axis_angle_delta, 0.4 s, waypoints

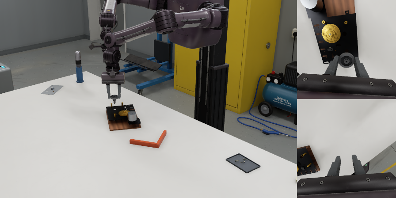R 463 -190 152, 0 0 -100, -48 -88 0, 30. L 536 17 102, -1 0 -100, 84 -54 0, 40. Base. Camera 1288 1594 842, -47 -78 -40, -85 52 -1

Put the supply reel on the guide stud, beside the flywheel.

right position: 0.0 0.0 0.0
left position: 0.1 0.0 -2.9; rotation: -0.86 0.11 0.50 0.1; gripper: 0.1
base: 0.0 0.0 0.0
